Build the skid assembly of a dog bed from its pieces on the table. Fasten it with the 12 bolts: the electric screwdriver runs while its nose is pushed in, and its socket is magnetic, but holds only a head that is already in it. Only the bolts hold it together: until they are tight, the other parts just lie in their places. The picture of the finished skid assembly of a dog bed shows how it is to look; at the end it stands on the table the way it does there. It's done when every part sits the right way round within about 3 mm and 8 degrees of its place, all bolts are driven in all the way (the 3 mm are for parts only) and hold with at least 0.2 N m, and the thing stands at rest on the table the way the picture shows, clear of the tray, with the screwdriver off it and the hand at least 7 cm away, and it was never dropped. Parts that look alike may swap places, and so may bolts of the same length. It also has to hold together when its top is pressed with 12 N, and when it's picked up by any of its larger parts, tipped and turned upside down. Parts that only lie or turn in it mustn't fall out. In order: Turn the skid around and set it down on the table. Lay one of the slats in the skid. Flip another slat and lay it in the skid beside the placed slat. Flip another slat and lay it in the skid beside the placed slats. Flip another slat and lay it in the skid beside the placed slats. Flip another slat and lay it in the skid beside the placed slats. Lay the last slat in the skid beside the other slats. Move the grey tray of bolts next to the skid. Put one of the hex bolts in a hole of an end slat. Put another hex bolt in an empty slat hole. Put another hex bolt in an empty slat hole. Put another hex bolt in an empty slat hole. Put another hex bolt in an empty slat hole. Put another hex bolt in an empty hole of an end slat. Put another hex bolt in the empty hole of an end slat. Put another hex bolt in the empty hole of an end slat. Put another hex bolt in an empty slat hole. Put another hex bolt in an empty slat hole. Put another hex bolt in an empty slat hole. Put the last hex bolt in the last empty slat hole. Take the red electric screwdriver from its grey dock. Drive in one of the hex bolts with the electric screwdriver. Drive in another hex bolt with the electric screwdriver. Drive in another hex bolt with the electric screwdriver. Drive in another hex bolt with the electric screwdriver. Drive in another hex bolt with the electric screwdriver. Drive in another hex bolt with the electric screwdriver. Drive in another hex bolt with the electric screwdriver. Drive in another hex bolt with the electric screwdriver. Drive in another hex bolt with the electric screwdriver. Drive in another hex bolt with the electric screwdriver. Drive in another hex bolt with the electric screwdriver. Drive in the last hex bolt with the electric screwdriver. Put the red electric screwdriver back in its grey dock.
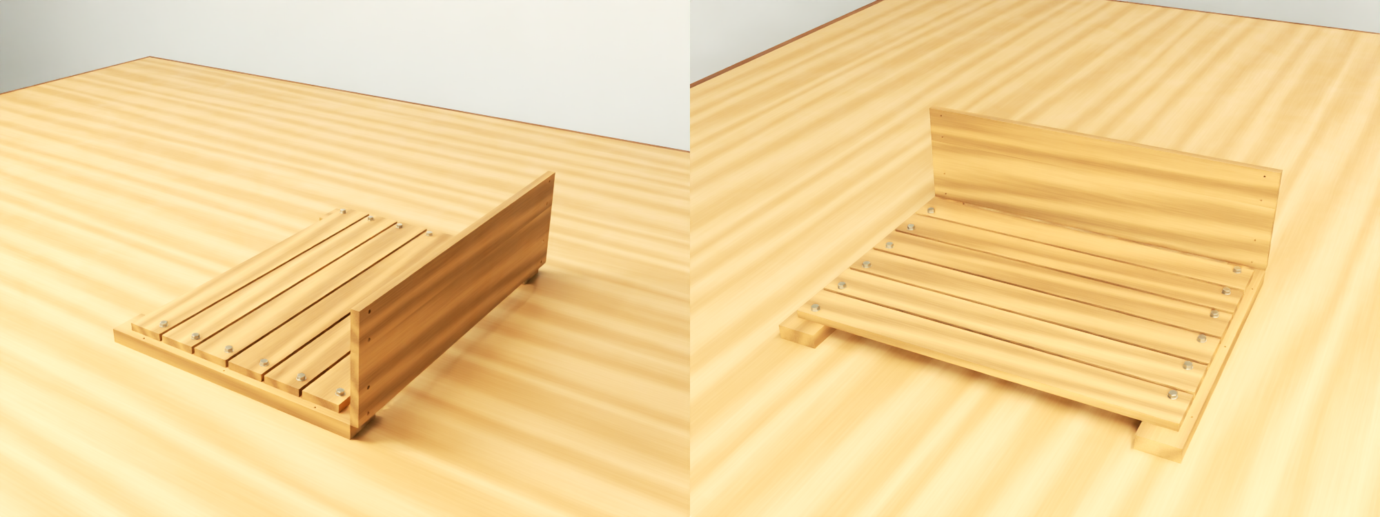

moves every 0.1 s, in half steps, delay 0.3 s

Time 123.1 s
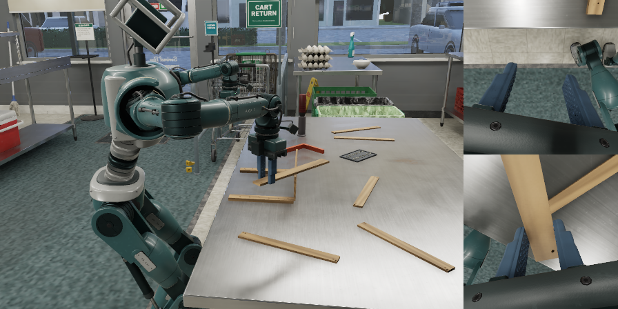C518 R524614539500600499565499424030e477553483 L492609703501600500467500406055e427570739

hold
hold
hold
hold
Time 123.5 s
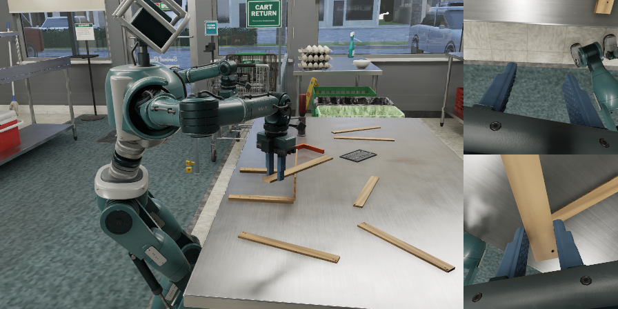C518 R526613541500600499566499425030e478553483 L491609704501600500468501405055e426570740

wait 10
R500502506500498500500
R506508526498492499500
R512514550495484496500
R515518571495476493500
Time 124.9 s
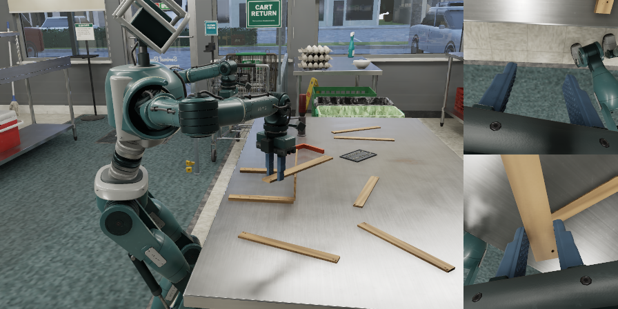C518 R526614542500600499567499426030e479553484 L491609704501600500468501405055e426570740

R519520585495472493500
R520522591495470493500e572476573
R518526592495470493500
R520526594497470492500
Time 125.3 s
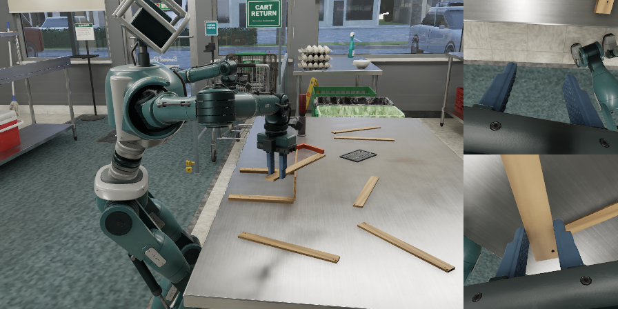C518 R530617556505600495578493438030e492549494 L491609704501600500468501405055e426570740

R523524596498470490500
R520524596498468490500e551498588
R518526595497468492500
R520530591497470492500
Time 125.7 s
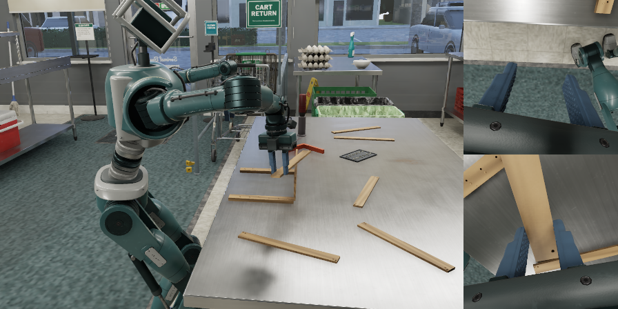C518 R534623577511599493590487458030e506546512 L491609704501600500468501405055e426570740

R520534584499474492500
R516546561501480493500
R509558539501486496500e513528543
R503562518
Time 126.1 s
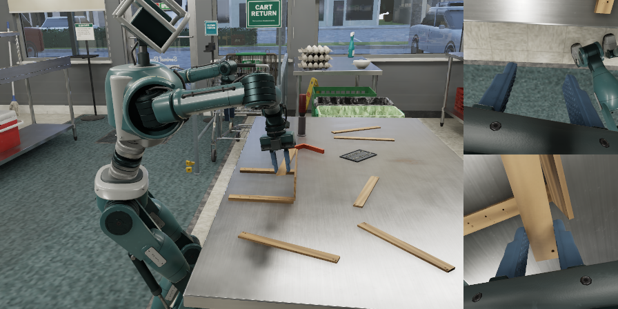C518 R538630597519598494596480480030e515549531 L491609704501600500468501405055e426570740

R502560504
R500554500501500498500
R497546497
R498524499
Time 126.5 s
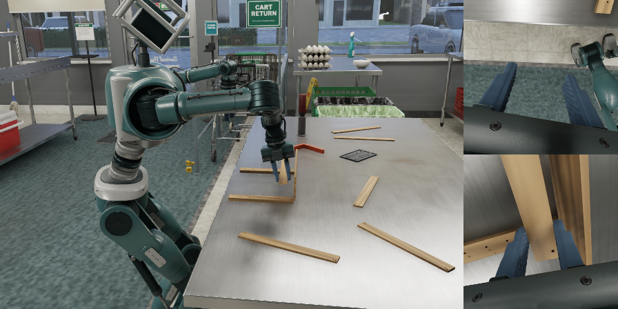C518 R539643603521598495597479486030e517556539 L491609704501600500468501405055e426570740

R500506500
hold
hold
hold
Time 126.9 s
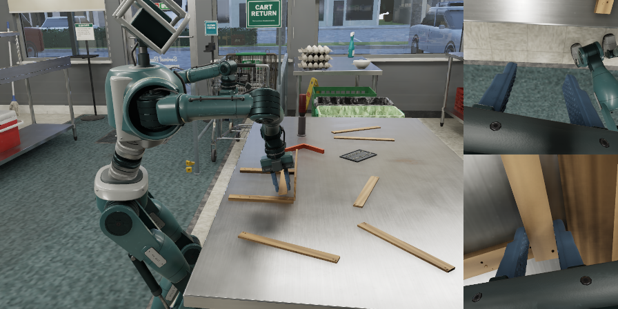C518 R539650603521598496597478486030e518560540 L491609704501600500468501405055e426570740

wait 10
R501502498
R507510495
R511516494
R507512495
hold
R500500500500502500500
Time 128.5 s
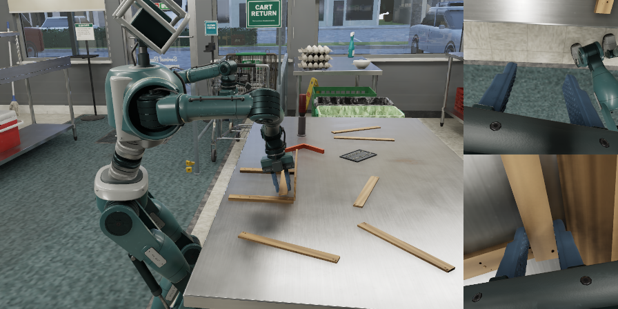C518 R540651602521598496597478486030e518561539 L491609704501600500468501405055e426570740

hold
hold
hold
hold
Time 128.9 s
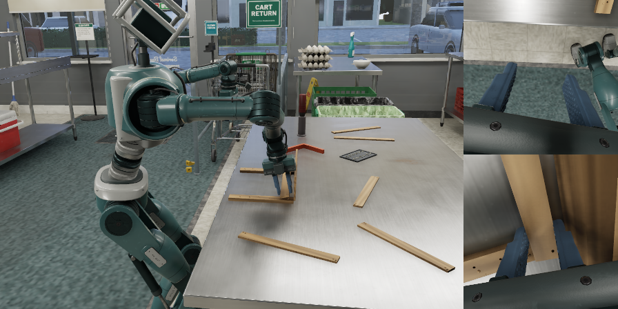C518 R541652602521598496596478485030e518561539 L491609704501600500468501405055e426570740

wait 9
R499502502
R499502504
R500504503
R502504501500500500515
R500504500500500500508
hold
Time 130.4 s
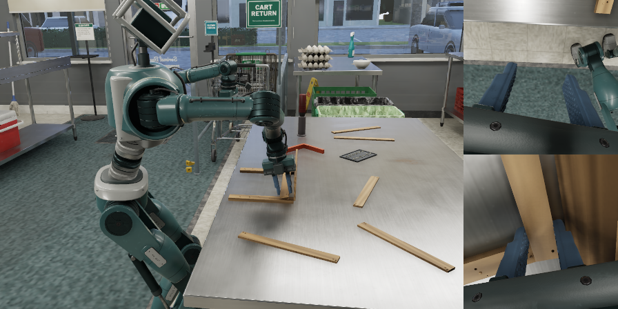C518 R541652602521598496596478485030e518562540 L491609704501600500468501405055e426570740

hold
R500500500500500500497
R501494508e501490511
R500486524500500500492 Le500498500
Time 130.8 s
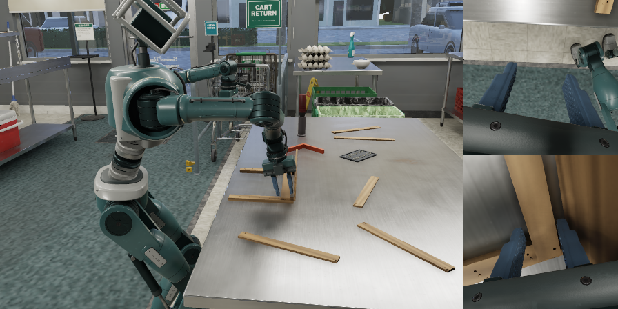C518 R541653602521598496596478485038e518562540 L491609704501600500468501405055e426570740

R501486548
R501492575500500500492
R501500588
R501500591500500500497
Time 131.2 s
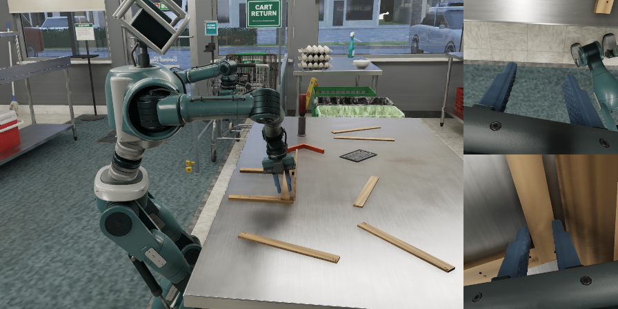C518 R541651608521598496596478485027e518560545 L491609704501600500468501405055e426570740

R502504571
R502508547
R503508524
R502508507
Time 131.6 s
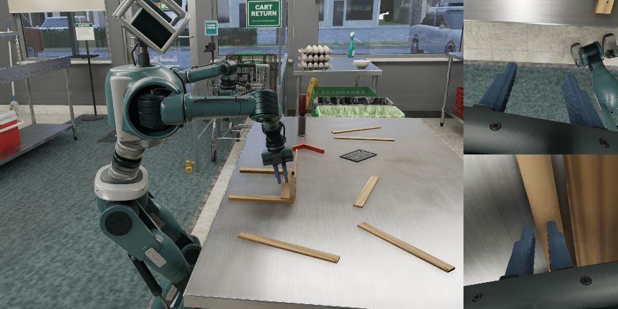C518 R541651626521598496597479485016e518565561 L491609704501600500468501405055e426570740

R503506500
R504502498
R506502500
R506502500
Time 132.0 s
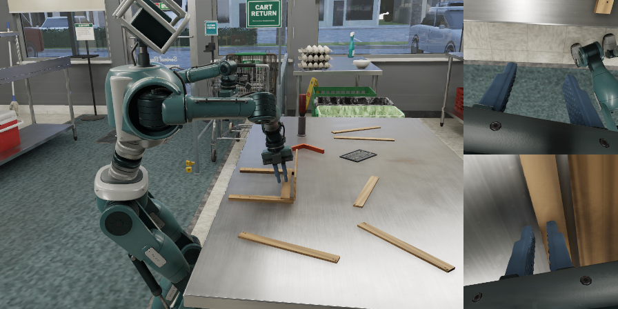C518 R542652629521598496596479485016e517567565 L491609704501600500468501405055e426570740

R505502497
R504502495
R503502497
R503500503
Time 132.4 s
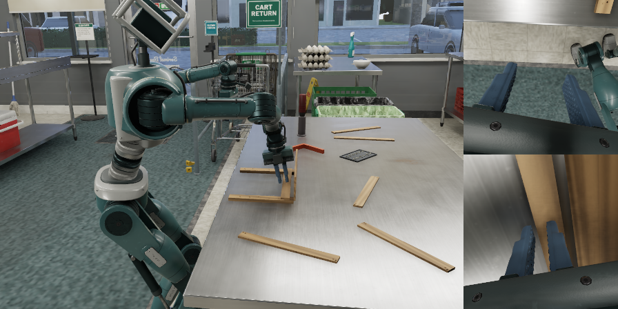C518 R543652629521598496596479485016e517567564 L491609704501600500468501405055e426570740

R502500501
R500500497
R503500497
R503500503
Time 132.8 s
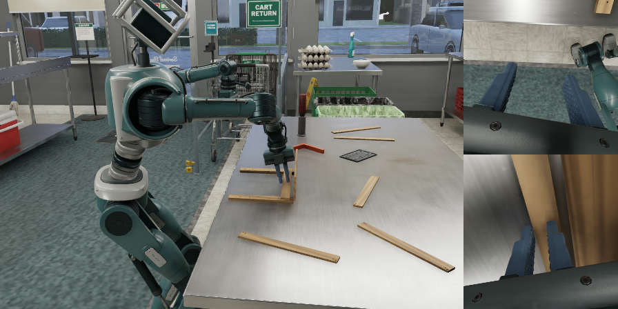C518 R543652629521598496596478485016e517567564 L491609704501600500468501405055e426570740

hold
R503500500
R500502497
R497504497
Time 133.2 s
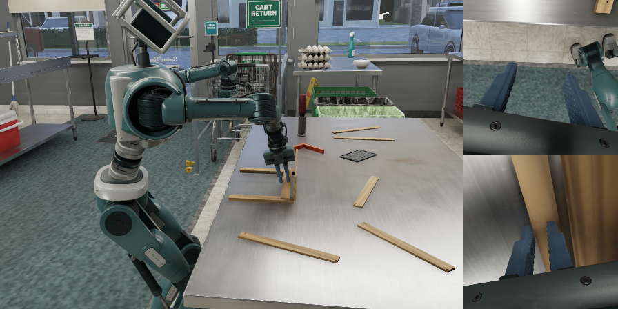C518 R544652629521598496596479485016e517567564 L491609704501600500468501405055e426570740

R496504499
hold
hold
hold
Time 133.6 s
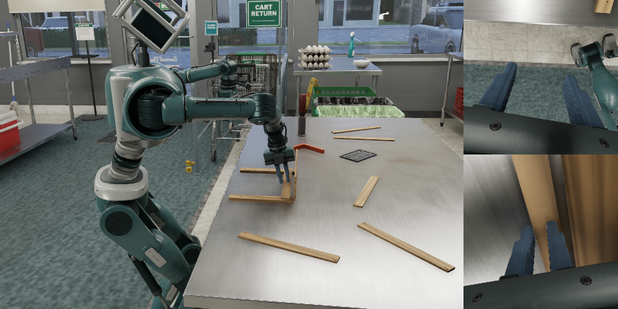C518 R543652629521598496596478485016e517567564 L491609704501600500468501405055e426570740

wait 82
R497498500e500492503
R492480501499502502500
R490458494500508503503
R491448471502516504500
R489450446502522507505
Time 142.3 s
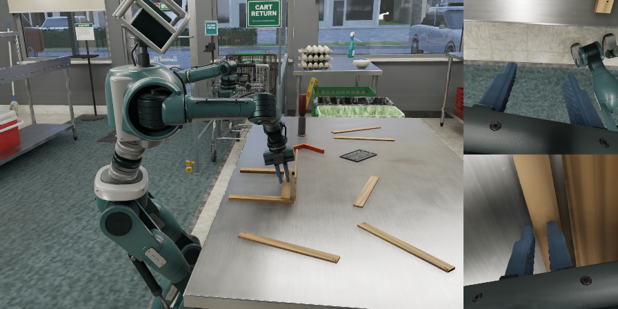C518 R543652629521598496596478485016e517565564 L491609704501600500468501405055e426571740

R487460423502522507500e503464423
R485472408502522507505 Le498494499
R484478402502520507500
R484480402502518507505
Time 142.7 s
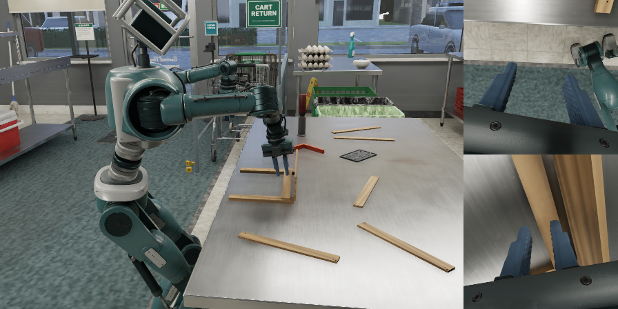C518 R540641620517598495594482472024e518558552 L491609704501600500468501405055e426571740

R481480402502518507500
R482476405502520507504
R482476405500520506500
R482476405502520504505
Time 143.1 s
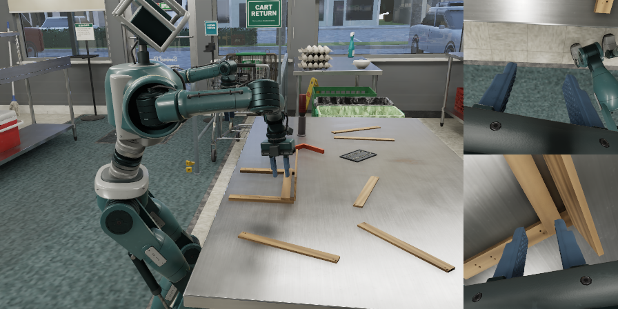C518 R537636599512599494590487458034e515552531 L491609704501600500468500405055e426570740

R480476406503518505500
R482476408503518505505
R483476409503520505500
R485478408502520507505
